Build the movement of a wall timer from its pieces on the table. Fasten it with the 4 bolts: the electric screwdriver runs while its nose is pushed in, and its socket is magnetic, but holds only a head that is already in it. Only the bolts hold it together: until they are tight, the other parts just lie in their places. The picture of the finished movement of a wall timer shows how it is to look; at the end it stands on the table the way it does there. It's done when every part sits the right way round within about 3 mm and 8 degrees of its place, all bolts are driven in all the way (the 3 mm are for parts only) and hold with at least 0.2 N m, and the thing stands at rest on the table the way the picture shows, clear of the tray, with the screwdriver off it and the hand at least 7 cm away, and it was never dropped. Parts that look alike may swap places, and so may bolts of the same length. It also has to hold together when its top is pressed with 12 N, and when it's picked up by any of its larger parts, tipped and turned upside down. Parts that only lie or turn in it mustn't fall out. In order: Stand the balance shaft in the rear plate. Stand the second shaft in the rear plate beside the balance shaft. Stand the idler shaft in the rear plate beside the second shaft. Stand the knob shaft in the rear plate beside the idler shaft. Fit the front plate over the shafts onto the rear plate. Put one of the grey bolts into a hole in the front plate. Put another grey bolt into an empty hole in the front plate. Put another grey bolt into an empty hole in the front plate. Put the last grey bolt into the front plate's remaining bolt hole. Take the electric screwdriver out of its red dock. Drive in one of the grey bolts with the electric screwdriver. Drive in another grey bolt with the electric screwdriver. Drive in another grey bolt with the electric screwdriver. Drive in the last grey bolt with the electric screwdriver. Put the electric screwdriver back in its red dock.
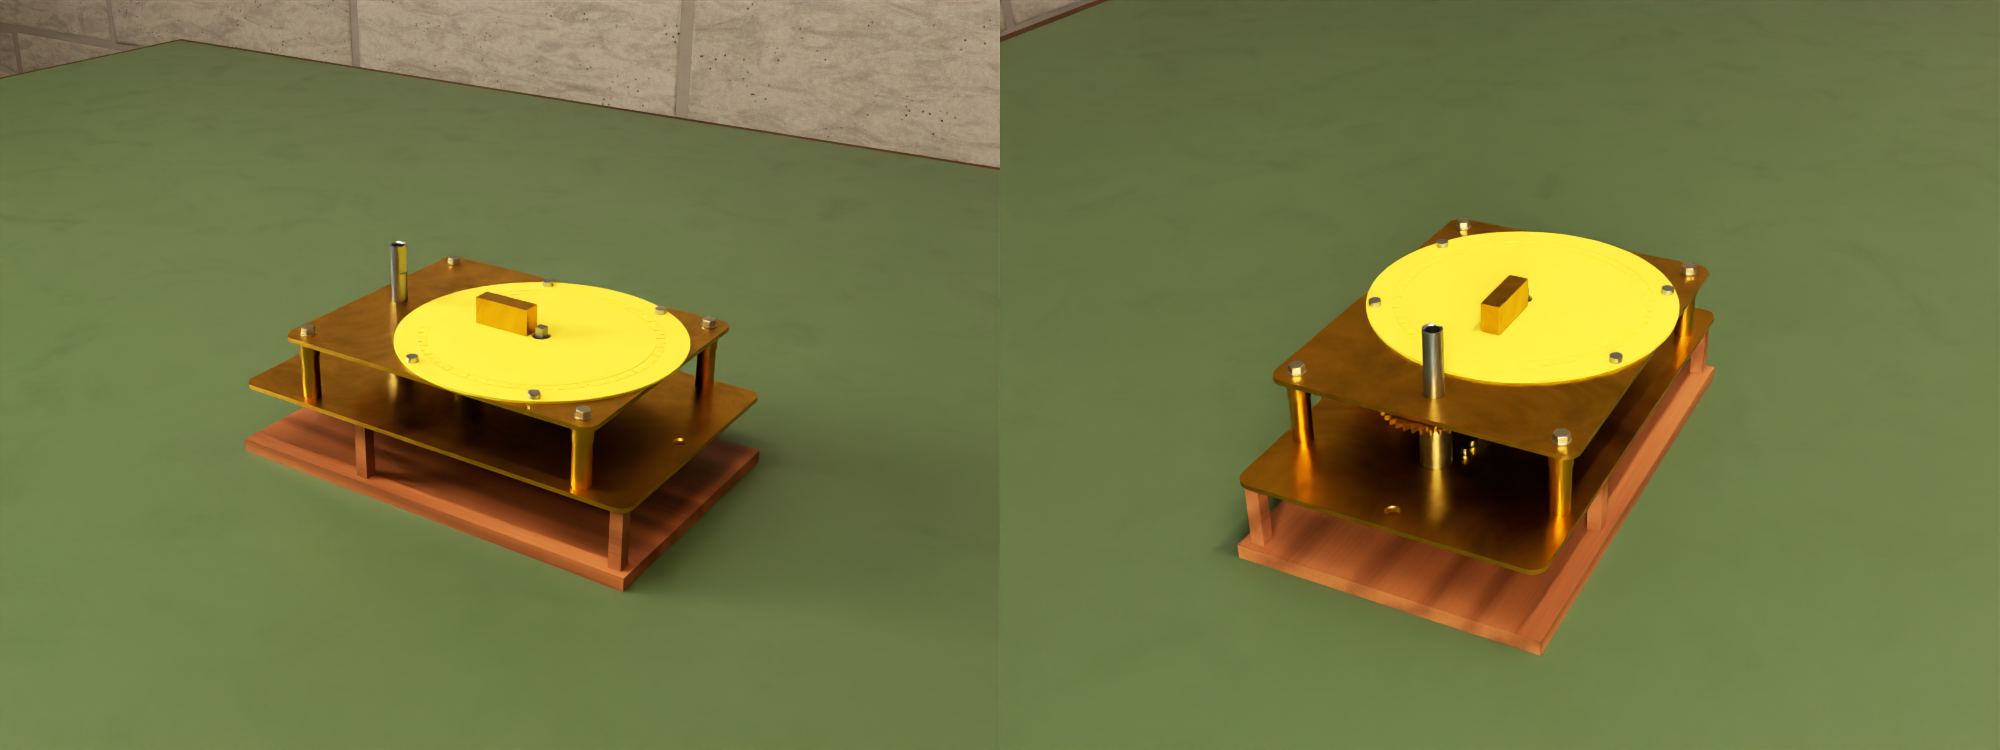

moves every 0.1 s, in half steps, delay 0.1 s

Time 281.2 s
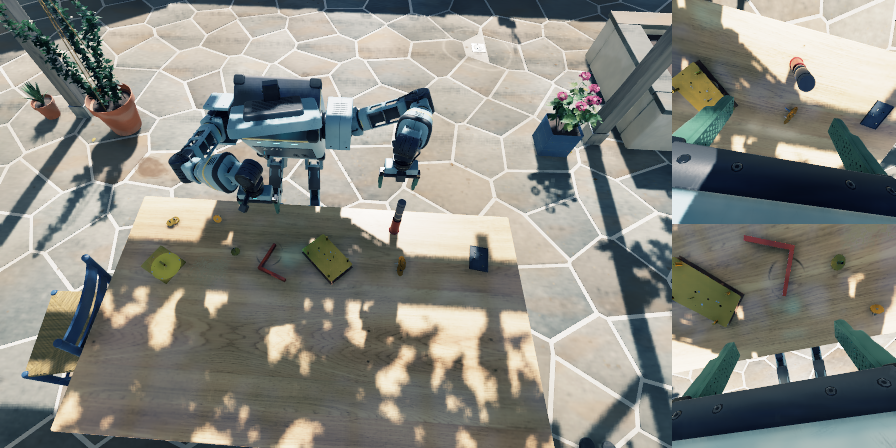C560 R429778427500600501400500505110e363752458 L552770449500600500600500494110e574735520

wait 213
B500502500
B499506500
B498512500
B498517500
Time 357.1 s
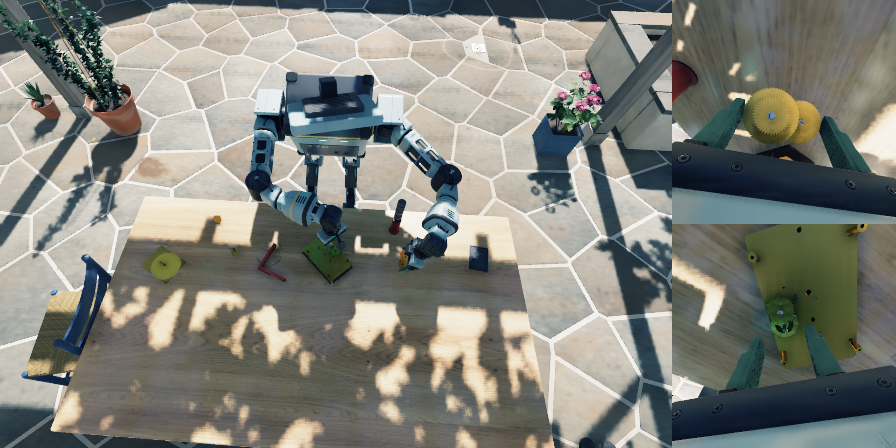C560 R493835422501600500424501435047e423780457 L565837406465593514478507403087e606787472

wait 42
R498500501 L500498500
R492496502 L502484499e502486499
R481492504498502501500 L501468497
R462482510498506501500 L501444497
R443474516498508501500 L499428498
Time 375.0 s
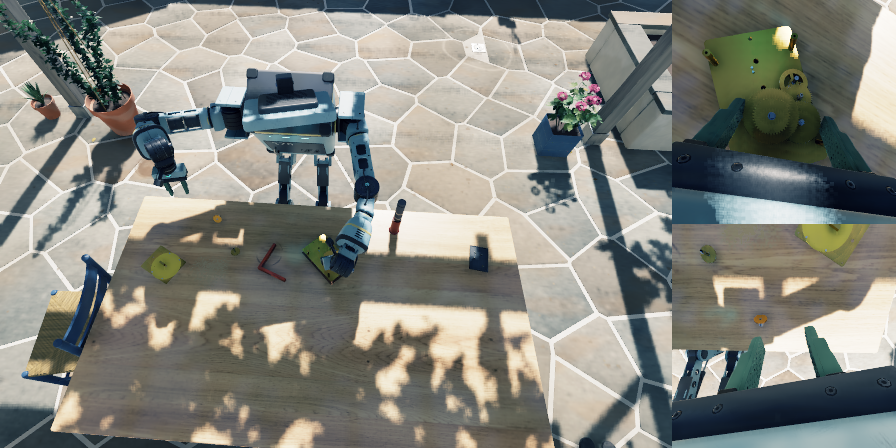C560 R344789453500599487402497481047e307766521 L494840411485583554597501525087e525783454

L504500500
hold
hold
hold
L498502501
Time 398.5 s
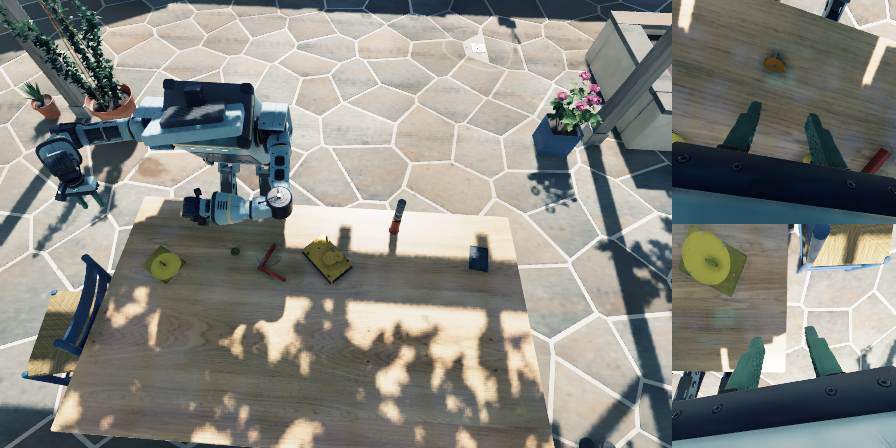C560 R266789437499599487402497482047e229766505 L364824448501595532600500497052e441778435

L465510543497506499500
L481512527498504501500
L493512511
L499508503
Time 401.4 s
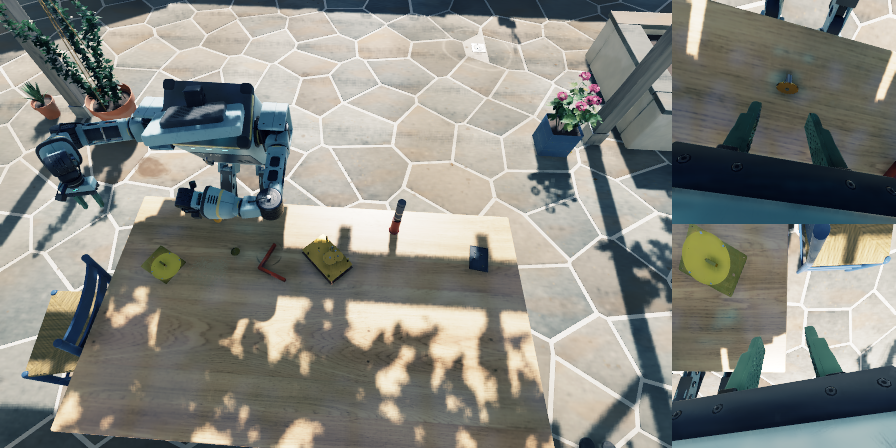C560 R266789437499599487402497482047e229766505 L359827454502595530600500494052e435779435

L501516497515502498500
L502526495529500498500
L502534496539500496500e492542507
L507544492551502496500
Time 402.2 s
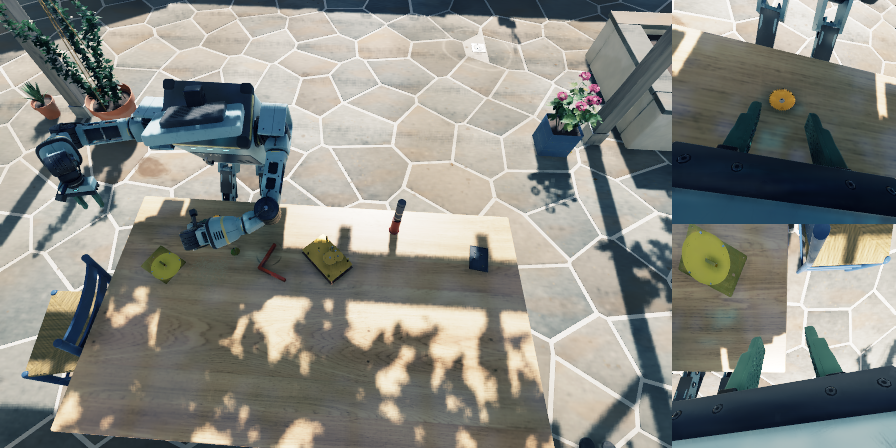C560 R266789437499599487402497482047e229766505 L362843453506559580600501493052e428800440

L503534521524502498500
L501526527511500499500
L502518529
L503512521500500500500
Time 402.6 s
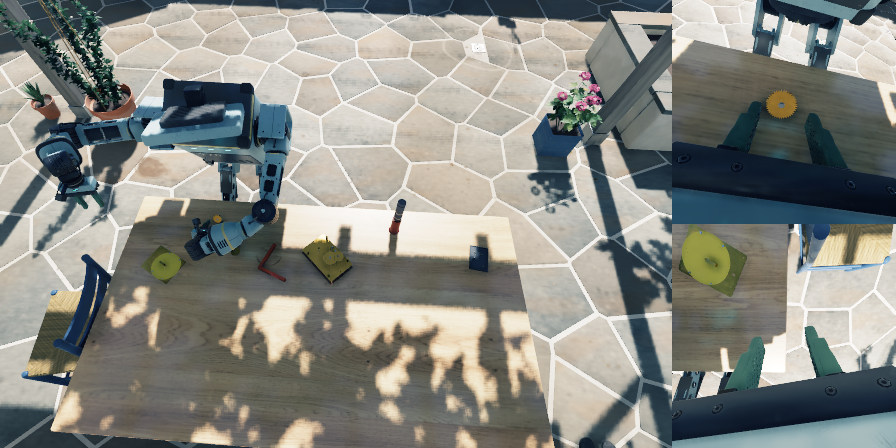C560 R266789437499599487402497482047e229766505 L362849458506550586600500492052e427807443

L501508513
L499504507
L499502503
hold
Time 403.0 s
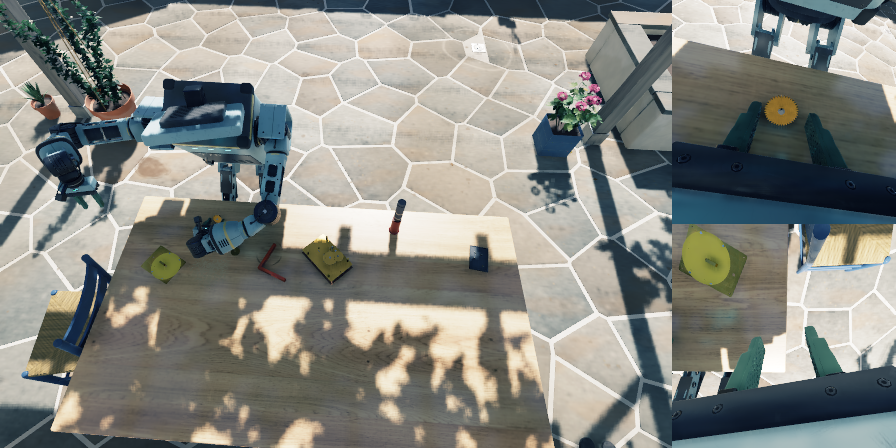C560 R266789437499599487402497482047e229766505 L362850460506550586600501492052e427808443

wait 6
L501502502
L500502504501498497500
L500506509500498496500e502496499
L498508513499496494500
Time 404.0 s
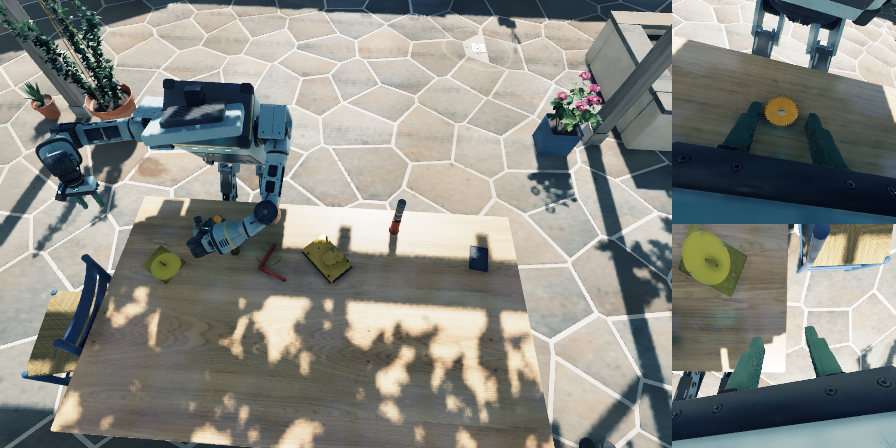C560 R266789437499599487402497482047e229766505 L362851461507550587600499493052e428808443

L499506510499496494500
L499504507
L499502503
hold
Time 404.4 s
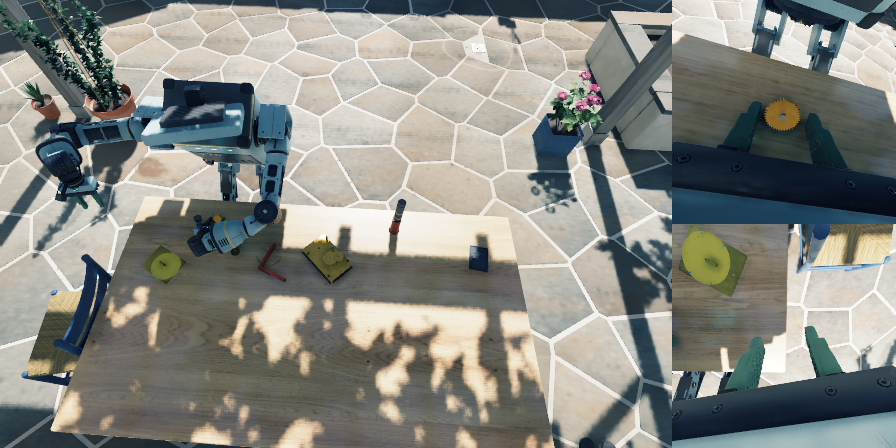C560 R266789437499599487402497482047e229766505 L362852462507550586600496495052e428808443

L500500500500500500460
L500500500500500500460
L500500500500500500460
L500500500500500500490
L500500500500500500490
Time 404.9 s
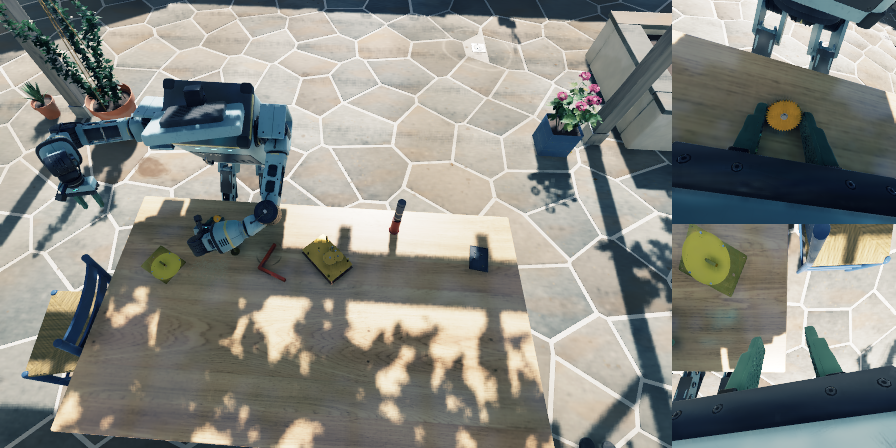C560 R266789437499599487402497482047e229766505 L362852462507550586600496495039e428808444

L500500500500500500490
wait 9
L500498500
L500492500
L500480500
L500466500
L500452500
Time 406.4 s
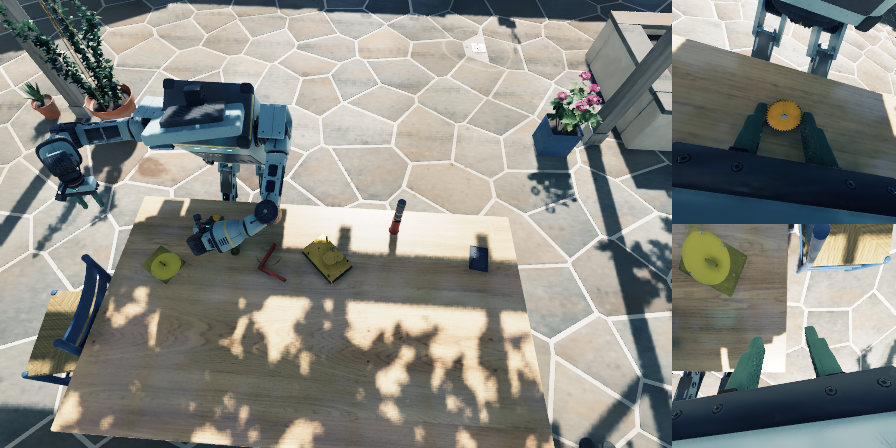C560 R266789437499599487402497482047e229766505 L362848462506550586600496495039e429806443

L500442500
L500448500
L500464500502500499500
L500482500
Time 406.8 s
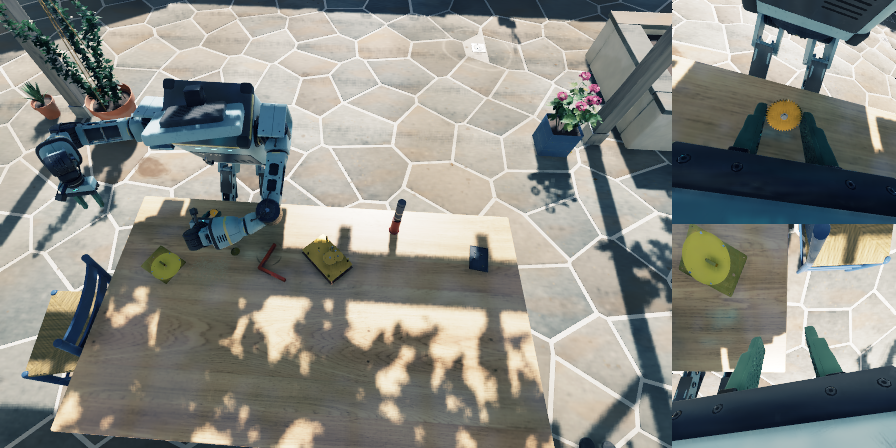C560 R266789437499599486402497482047e229766505 L362837462507550586600496495039e430802441

hold
L500498500
hold
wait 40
L505498497497500499500
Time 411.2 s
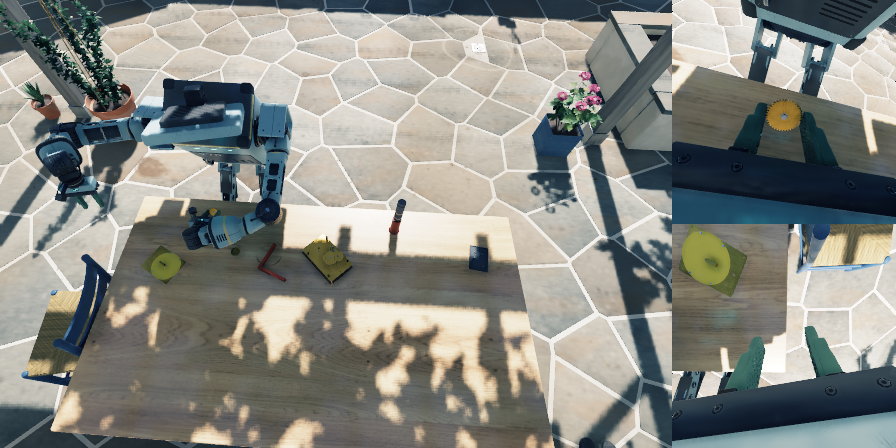C560 R266789437499599487402497482047e229766505 L362837462507550587600496495039e430802441

L515494494496498498500
L528490489494496497500
L546488483487496494500e549474488
L562486476483494491500
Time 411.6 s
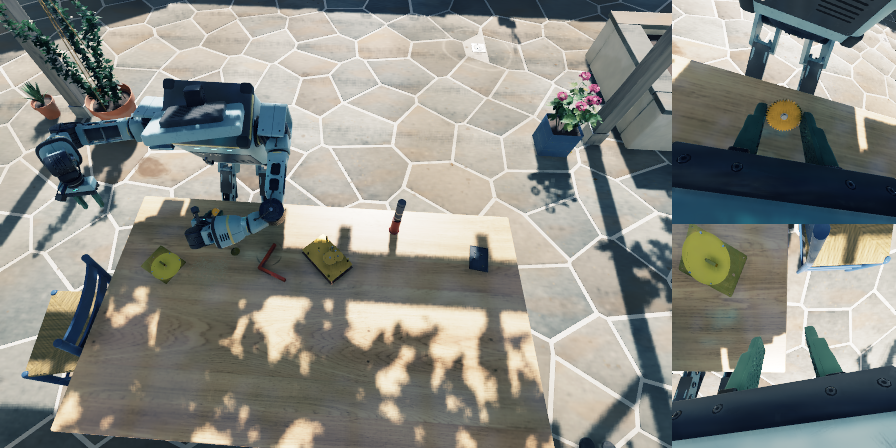C560 R266789437499599487402497482047e229766505 L368835460506555584600492497039e437799439

L574482472481494490500
L581478468478492490500
L587480467474490487500
L593482465474490487500e587452511
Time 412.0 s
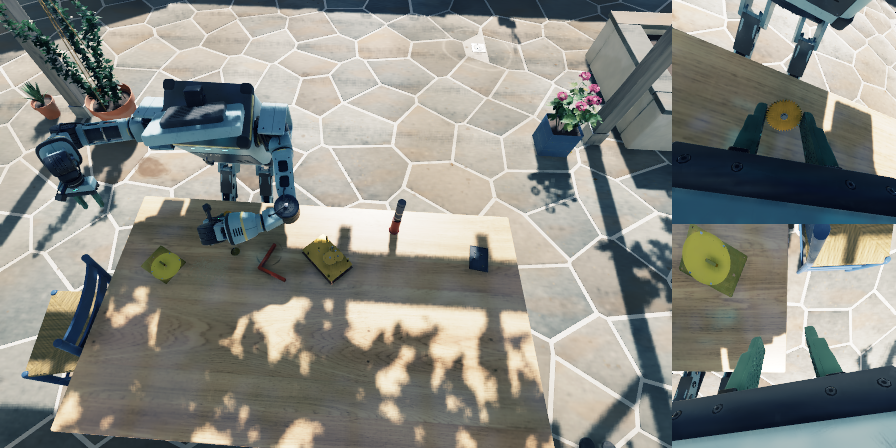C560 R266789437500599486402497482047e229766505 L385831454506567574599485506039e454791439

L598484465474490487500
L599486467474488487500
L600490469472486488500
L600488466473486490500
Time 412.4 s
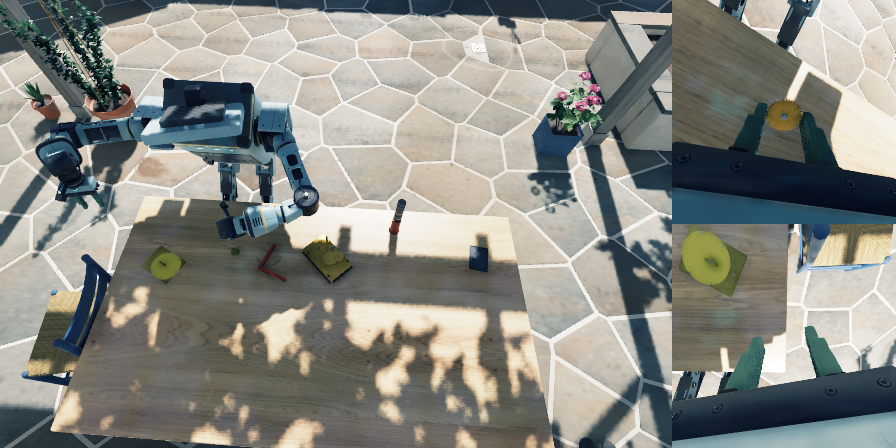C560 R266789437499599487402497482047e229766505 L406828447507580559596478519039e473782445

L601486463473486490500
L598488463473486490500
L592494464474488492500e566472548
L589498463474488492500
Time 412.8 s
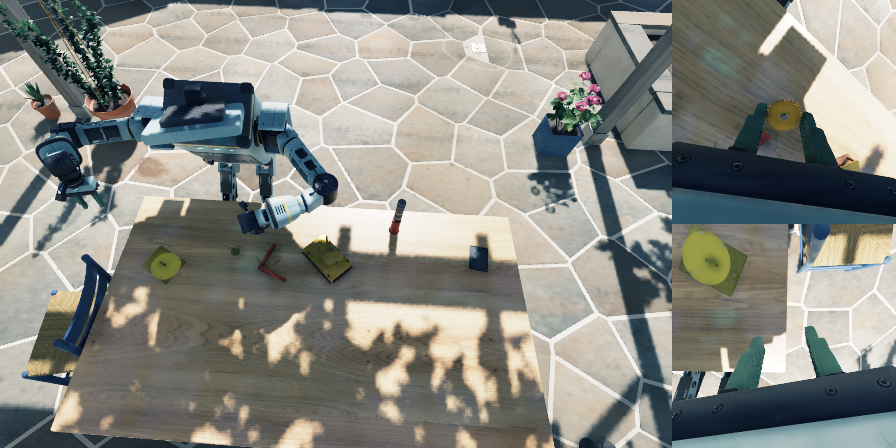C560 R266789437500599486402497482047e229766505 L427826439507590544592477533039e490777455

L593498461473486492500
L596496462472484495500
L596494462472484495500
L597494463472484495500
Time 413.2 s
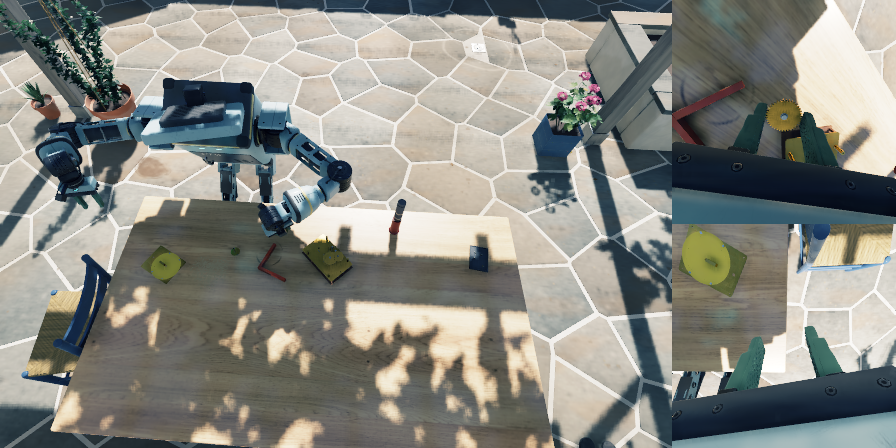C560 R266789437499599487402497482047e229766505 L448825431507597525586481548039e502774468

L599498464472484495500
L600502466473482497500
L599506467474482499500
L590508467474484499500
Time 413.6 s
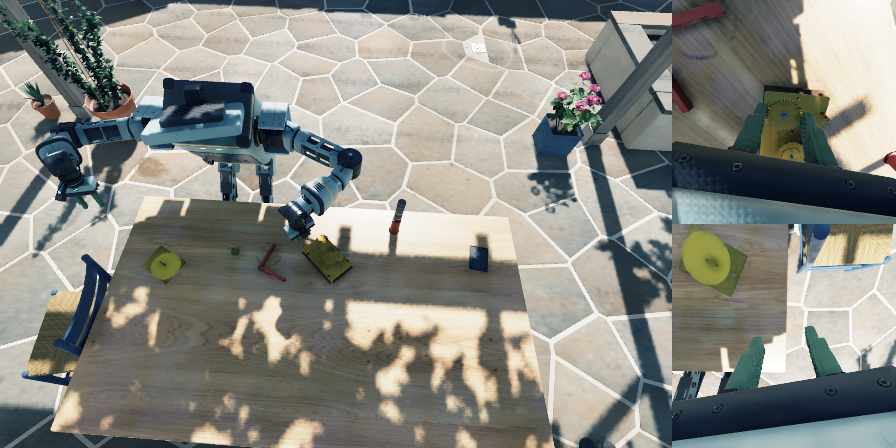C560 R266789437500599486402497482047e229766505 L469826424507600507578490561039e511773483

L577514470477486499500
L561520474481490499500
L545526479487494498500
L529524486493496499500
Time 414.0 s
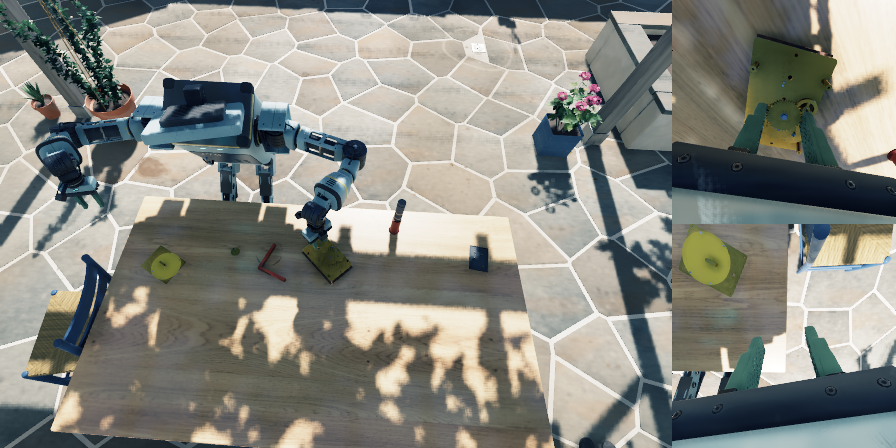C560 R266789437499599486402497482047e229766505 L483830418508599493573499568039e514774491

L510520494
L502512499
hold
hold
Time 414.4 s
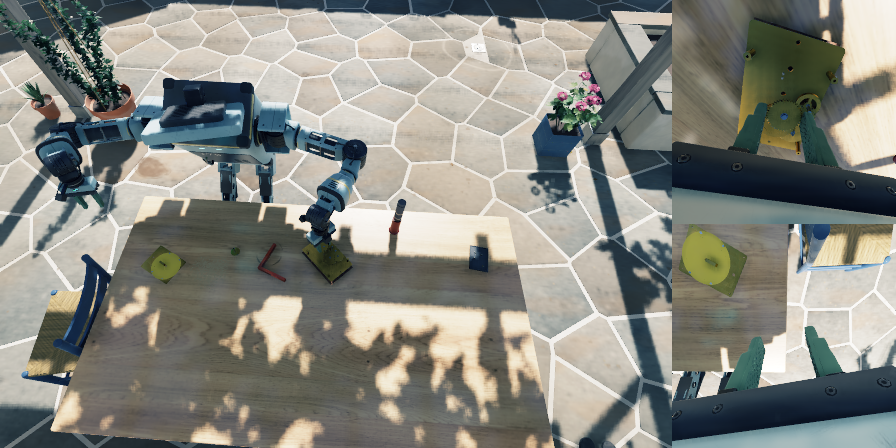C560 R266789437499599487402497482047e229766505 L484833418508599492573500568039e514774491

L500500500
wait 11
L499502498
L499506494497498499500
L499514494
L500524496
L501528497
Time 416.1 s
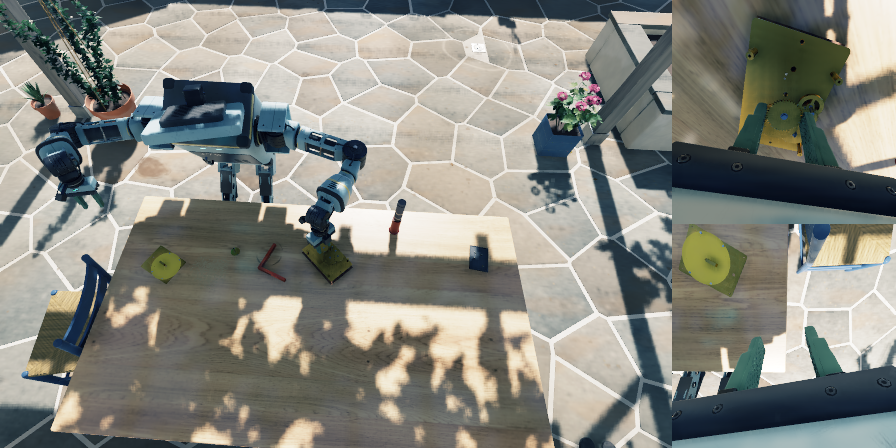C560 R266789437499599487402497482047e229766505 L484835417508599491572500569039e514775490

L501524497
L501516497
L499508498
L500506500
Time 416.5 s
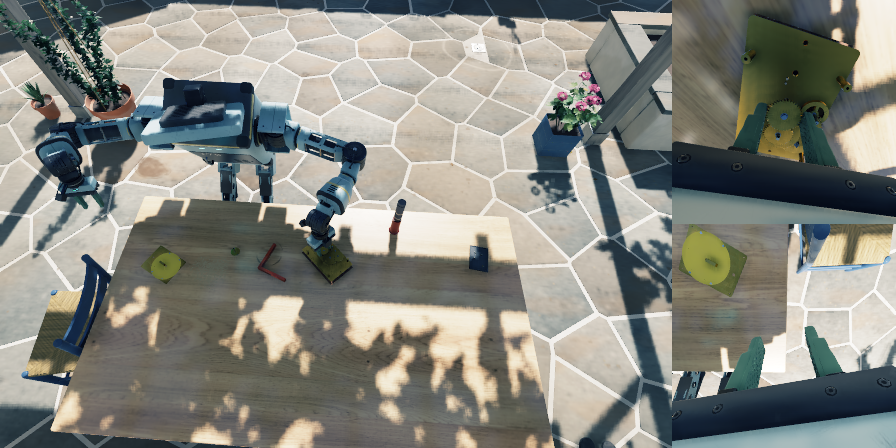C560 R266789437499599487402497482047e229766505 L484839416508599491572500569039e514776490

hold
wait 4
L500500500
L500502500
L499504498
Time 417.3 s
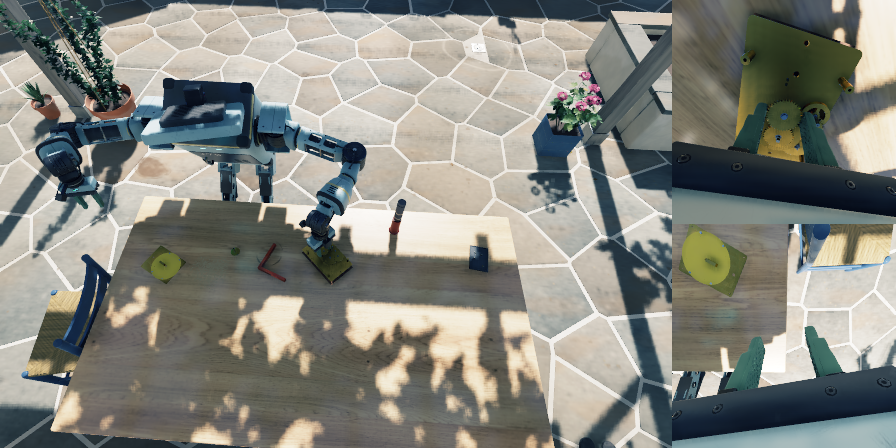C560 R266789437499599487402497482047e229766505 L484840416508599491572500569039e514776490

hold
L498502501
L498502501
hold
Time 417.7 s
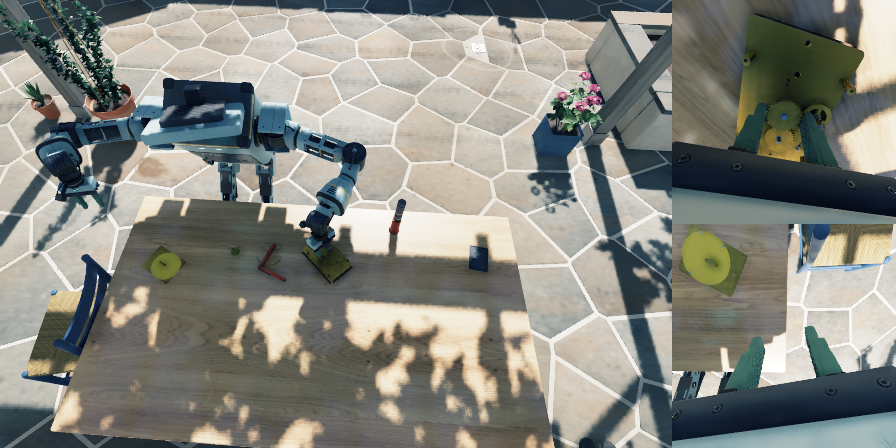C560 R266789437499599487402497482047e229766505 L484841416508599491572500569039e514776490

L500502500
L500502500
L500502500502498499500
L500504500
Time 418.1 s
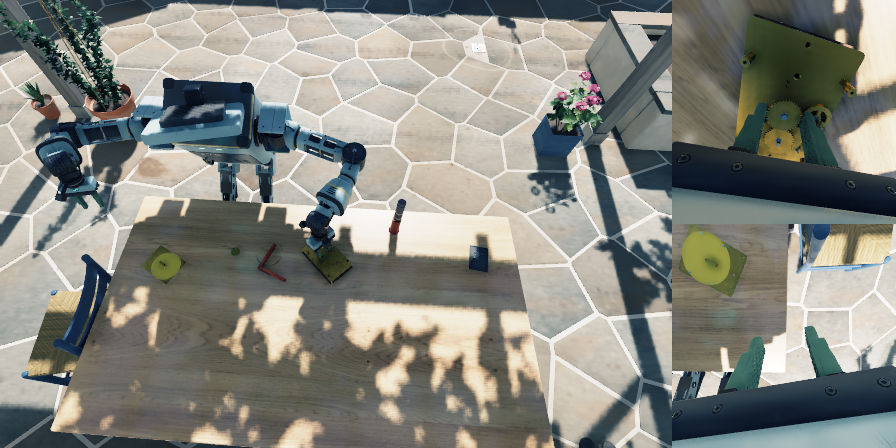C560 R266789437499599487402497482047e229766505 L484841416508599491572500569039e514777489

hold
L500500500
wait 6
L502502503
L503502505
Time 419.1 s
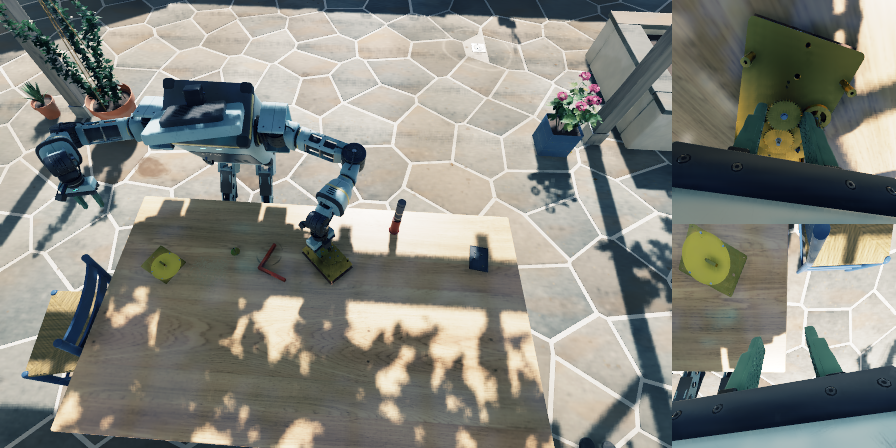C560 R266789437499599487402497482047e229766505 L484841416508599492572500570039e514777489

hold
hold
L501502502
hold
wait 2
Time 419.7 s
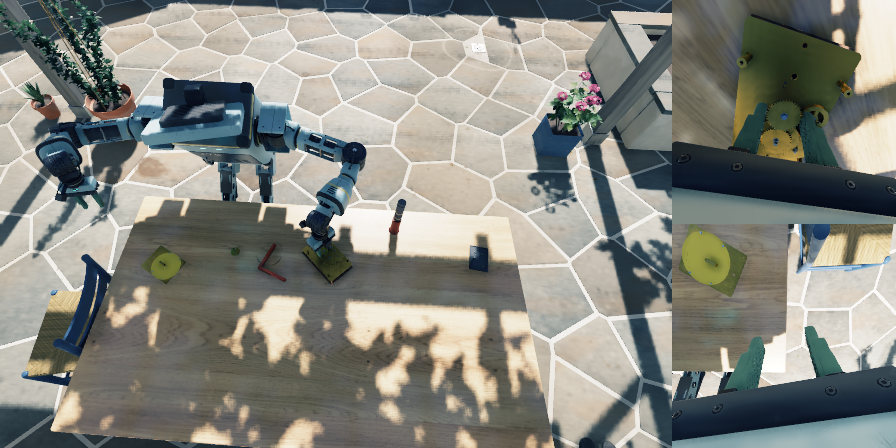C560 R266789437499599487402497482047e229766505 L484841417508599492572500570039e514776490

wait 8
L500502500
hold
hold
L500504500
hold
L499504498
hold
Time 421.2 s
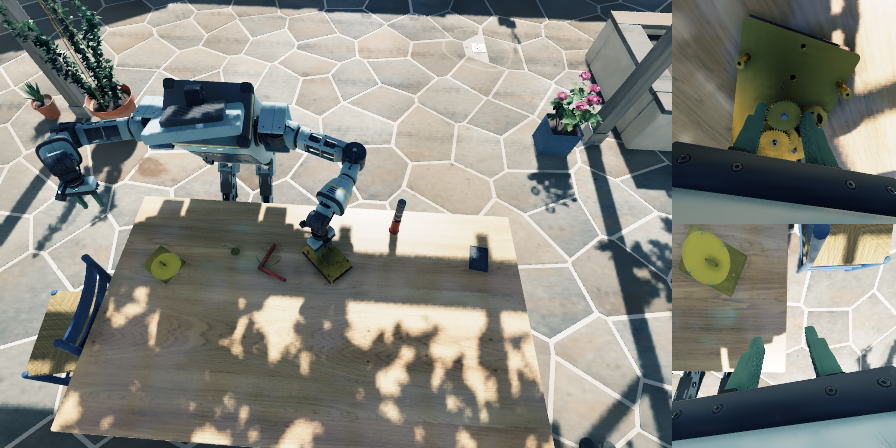C560 R266789437499599486402497482047e229766505 L484841417509599492572499570039e514777490

hold
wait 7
L499502498502502499500
L499502498504502500500
L501502497505500502500
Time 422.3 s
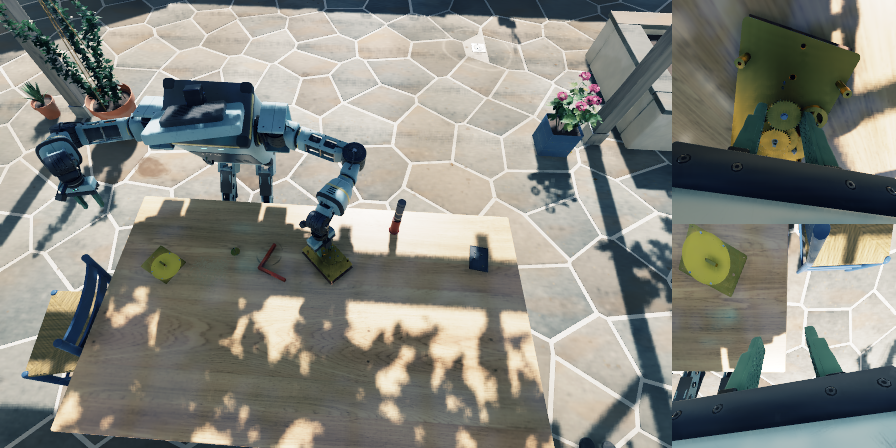C560 R266789437499599486402497482047e229766505 L484841417509599493572498569039e513777489

L501502497504500502500
L499502498504500502500
L499502498504500502500
L499502498504500502500
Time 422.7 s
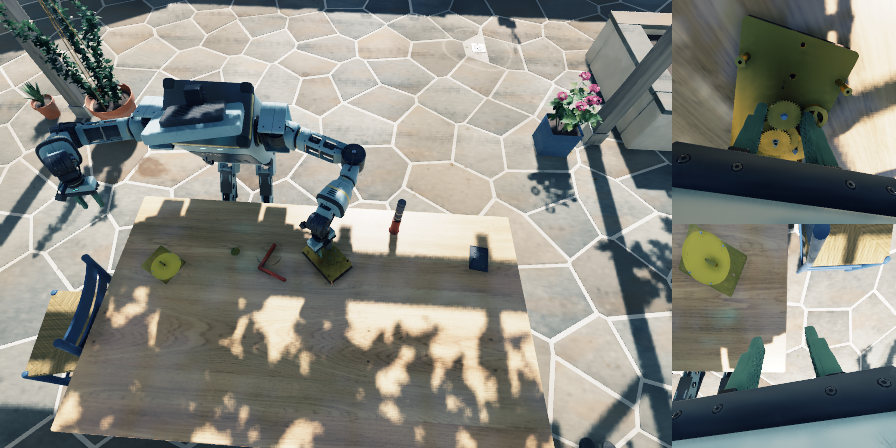C560 R266789437499599486402497482047e229766505 L485842417508600497572497569039e513777488

L499502498502500503500
L500502500502500503500
L500502500502500503500
hold
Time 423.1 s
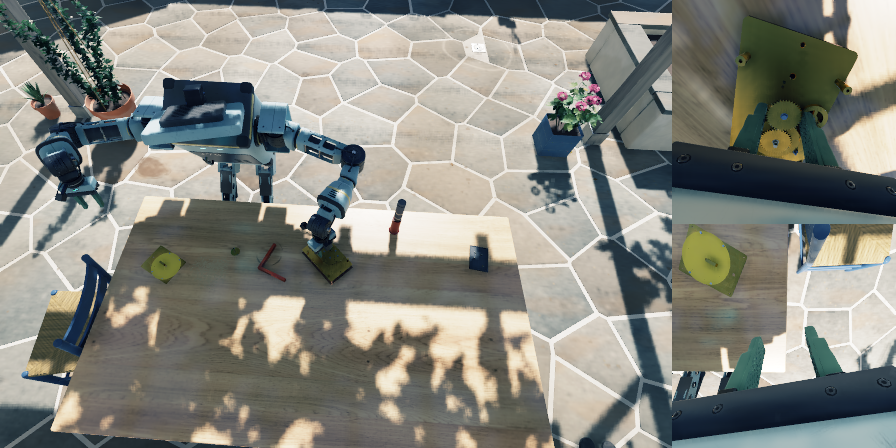C560 R266789437499599487402497482047e229766505 L485842417506600499572497569039e513777487

L499502498501500502500
hold
hold
hold
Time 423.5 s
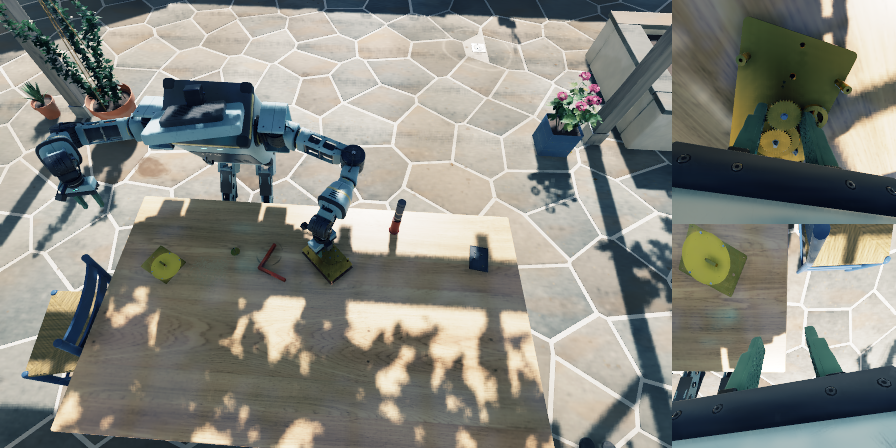C560 R266789437499599486402497482047e229766505 L485842417505600500572497569039e513777487

hold
L500502500500500500514
L500502500500500500507
hold
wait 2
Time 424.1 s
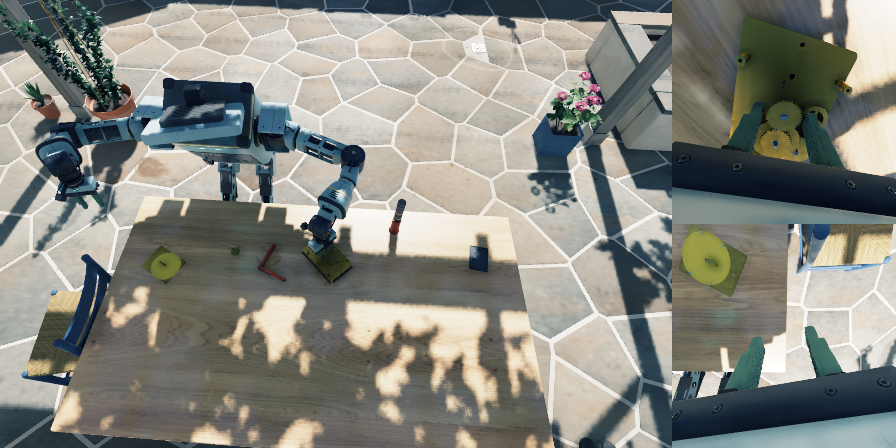C560 R266789437499599487402497482047e229766505 L485842417505600500572496569046e513777487

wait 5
L500496500
L498490501
L497480499
L497472499
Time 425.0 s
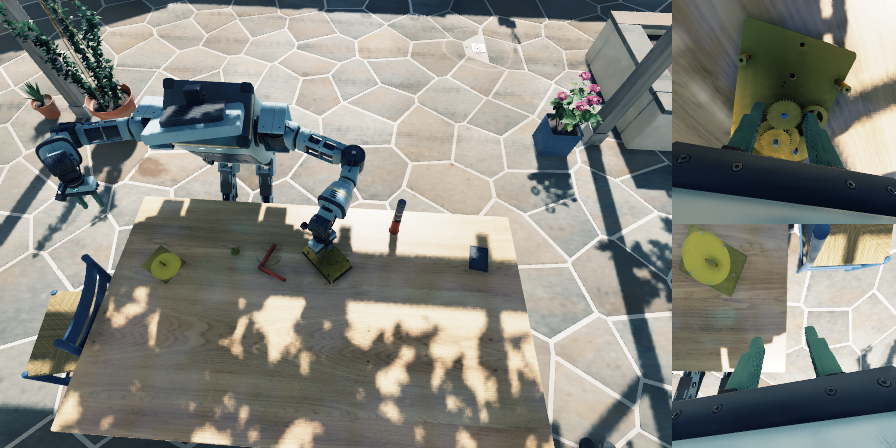C560 R266789437499599487402497482047e229766505 L484840417505600500572497569046e513777487

L497464499
L499462498
L500466500
L501476502
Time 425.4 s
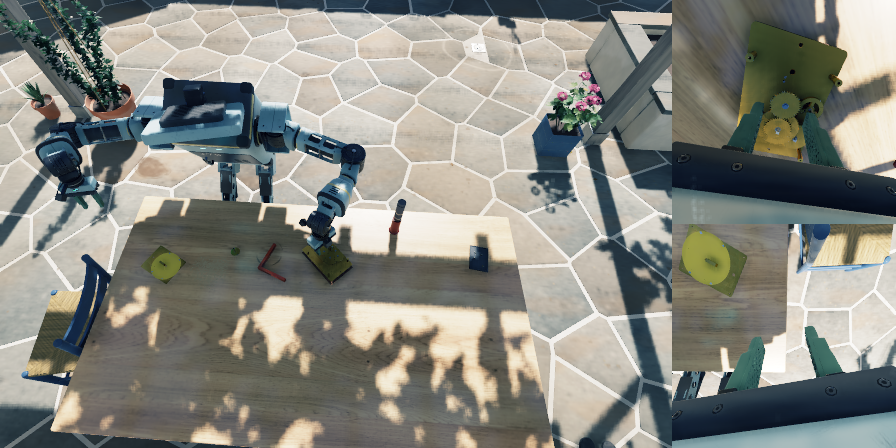C560 R266789437499599487402497482047e229766505 L484833416505600499572497569046e513775487

L501486502
hold
hold
hold
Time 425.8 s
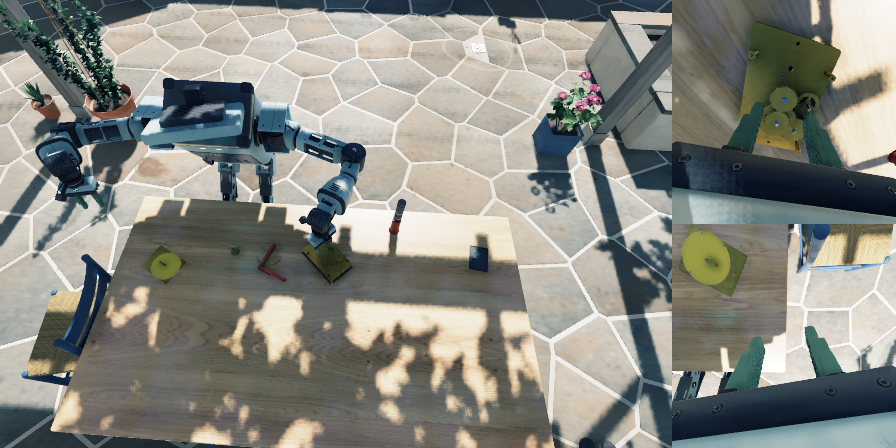C560 R266789437499599487402497482047e229766505 L484830417505600500572497569046e513775487

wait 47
L500500500500500500506
L493500499500506500500
L486500499500514500500
L472498500501528502500
L460494502503540501500
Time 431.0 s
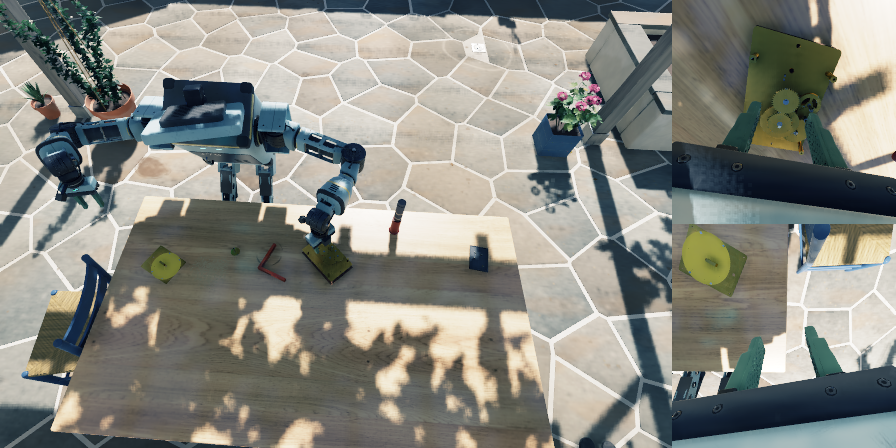C560 R266789437499599487402497482047e229766505 L482830416505600499577497564052e512775486

L450494501503550501500
L445494501503558501500
L442496503503562501500e488496475
L436496504503564501500
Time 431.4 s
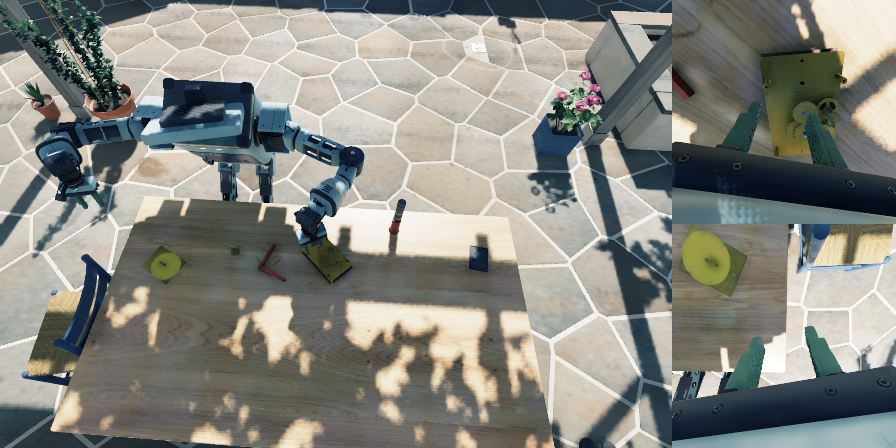C560 R266789437499599487402497482047e229766505 L471829417504600500596496529052e510775481

L436494502503564501500
L438494501503562501500
L440492500503562501500
L436490502503564501500
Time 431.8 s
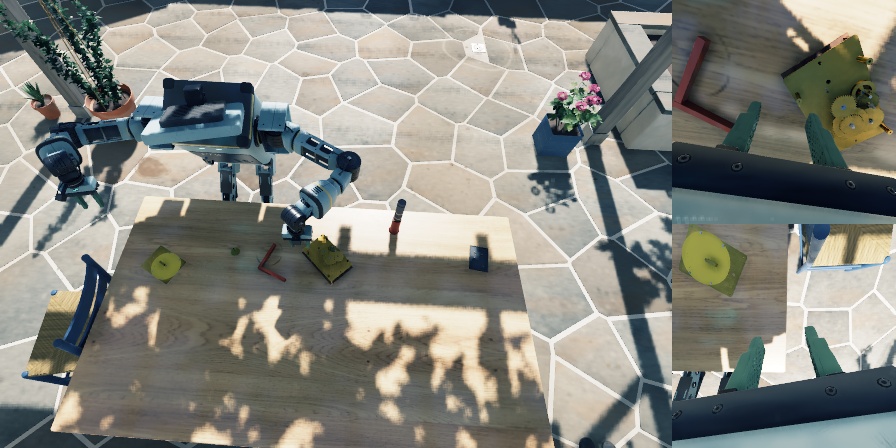C560 R266789437499599487402497482047e229766505 L458828417504600499598496482052e506776474

L436490502503562501500
L437492503501560502500e476496465
L437494503501562502500
L437494506503564501500
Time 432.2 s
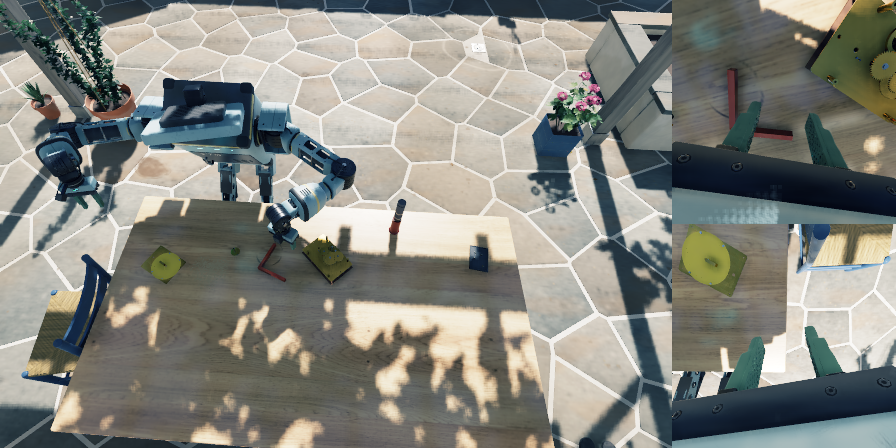C560 R266789437499599487402497482047e229766505 L444826418503600499580497440052e501776466

L437494503503564501500
L441494501501560502500
L441494501501562502500
L437494503503564501500e462494466
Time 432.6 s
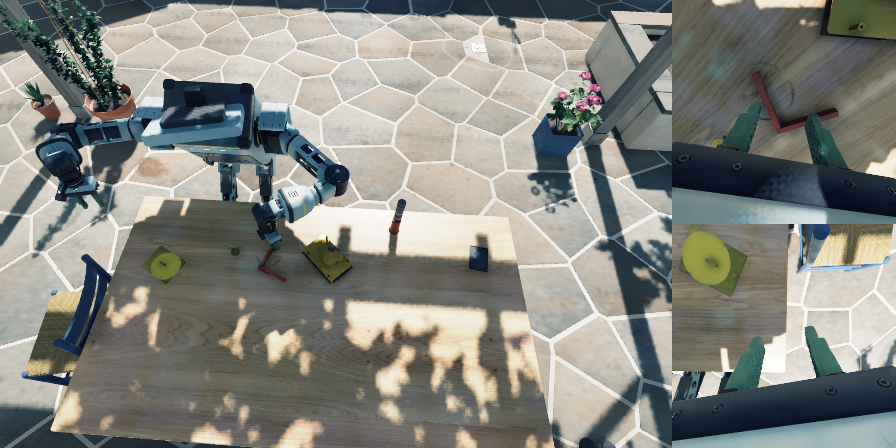C560 R266789437499599486402497482047e229766505 L431825418502600499544499410052e494776459

L437494503503564501500
L440494504501560502500
L438496505501562502500
L435490503501564502500
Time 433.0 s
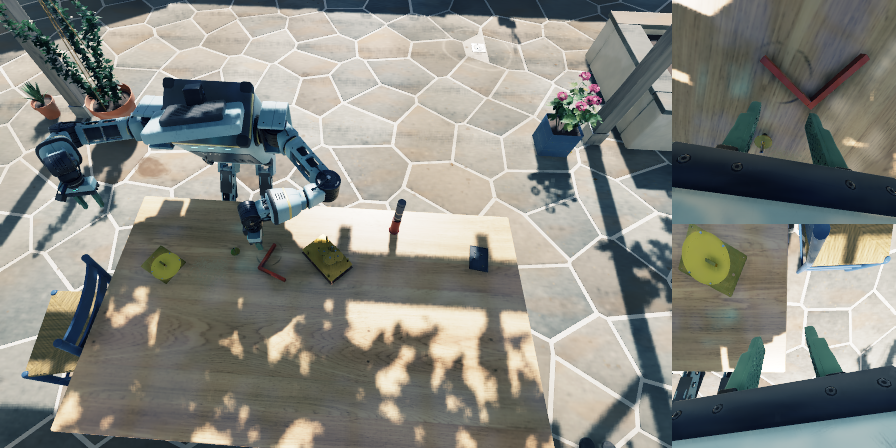C560 R266789437499599487402497482047e229765506 L418823419501600500498500400052e485776451

L434492501501564502500
L438494501500560500500e454492471
L438494501498562501500
L436490502499564503500
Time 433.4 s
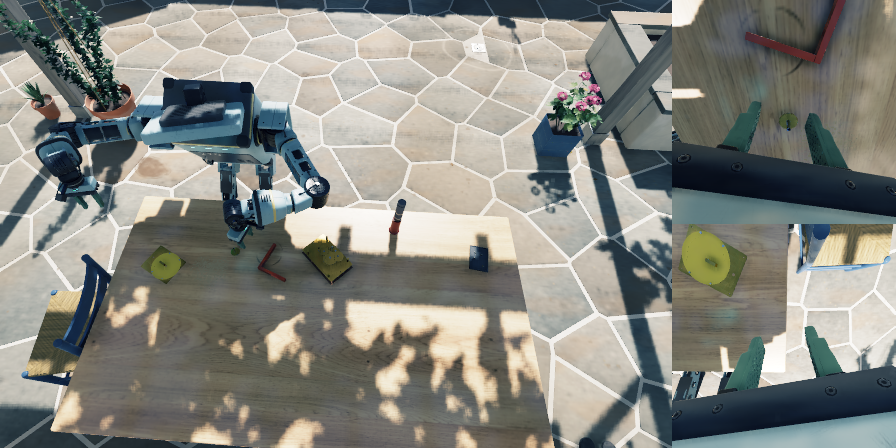C560 R266789437499599487402497482047e229765505 L404822419501600500452501412052e474775445

L438492501501560502500
L444498502500554500500
L455506502500544500500
L469512502501534502500
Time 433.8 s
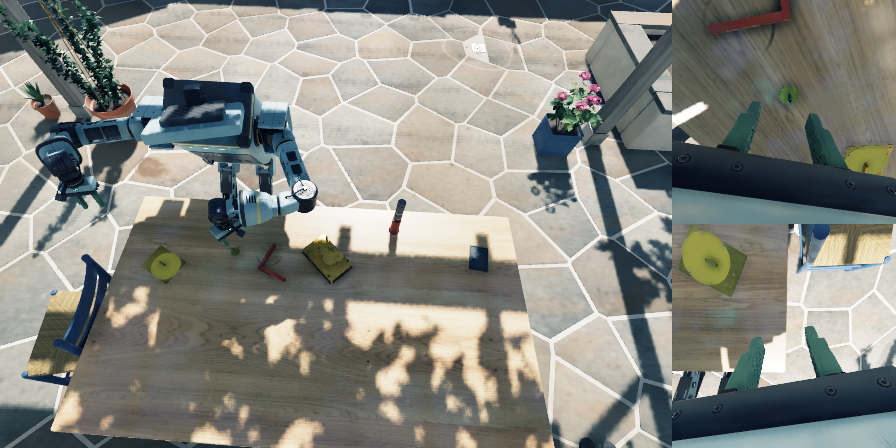C560 R266789437499599487402497482047e229765506 L391821419501600500420500440052e464775440

L482514501501520502500
L493512499
hold
L500504500
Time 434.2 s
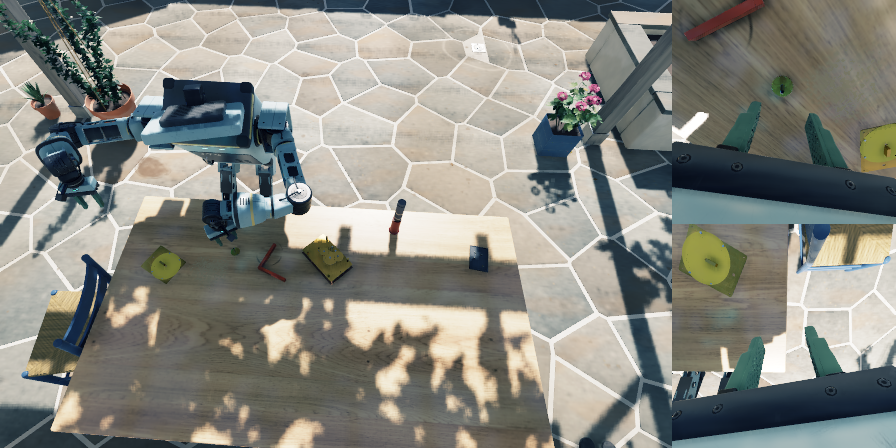C560 R266789437499599487402497482047e229765506 L388823419500600501413500451052e462776439

hold
hold
hold
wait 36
L500506500e503496501
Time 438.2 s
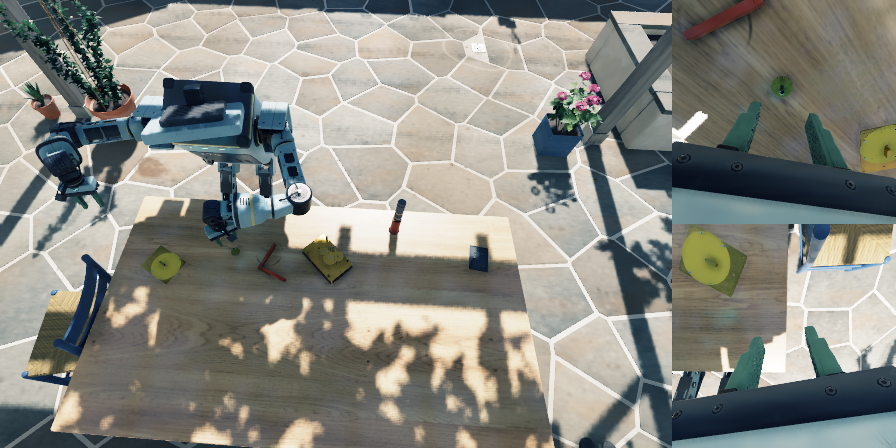C560 R266789437499599487402497482047e229765506 L388824419500600501413500450052e462777439

L501518502
L504536502498500501500
L504554502
L504562502
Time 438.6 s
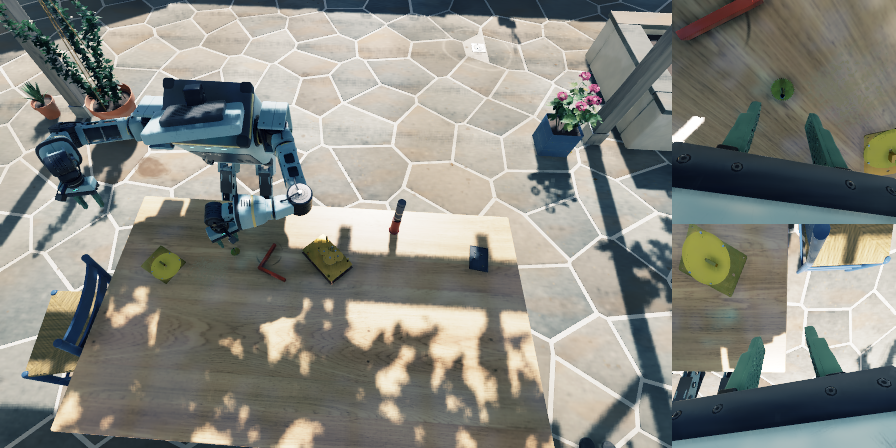C560 R266789437499599487402497482047e229765506 L389831420499600500413499450052e463780440

L504566502500502500500
L504558502
L504548502
L503534501
